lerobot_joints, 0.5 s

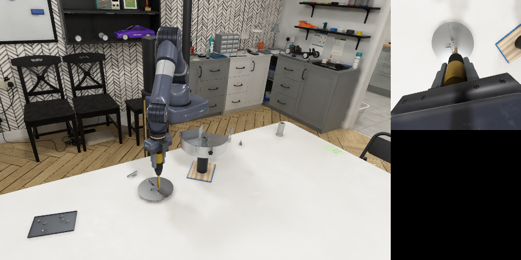R joints 46 58 70 0 53 -54, 430 -390 146, 0 0 -100, -14 99 0, 36. Torso joints 585. Base. Camera 1179 -896 776, -65 61 -46, 66 75 5
{"j1.pos": 46.5, "j2.pos": 57.6, "j3.pos": 70.3, "j4.pos": 0.2, "j5.pos": 52.5, "j6.pos": -54.5, "grip.pos": 33, "t1.pos": 585.3, "forward.pos": 0.0, "left.pos": 0.0, "turn_left.pos": 0.0}

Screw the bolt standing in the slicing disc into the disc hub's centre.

{"j1.pos": 46.4, "j2.pos": 54.1, "j3.pos": 70.1, "j4.pos": 0.1, "j5.pos": 56.2, "j6.pos": -54.2, "grip.pos": 0, "t1.pos": 585.6, "forward.pos": 0.0, "left.pos": 0.0, "turn_left.pos": 0.0}
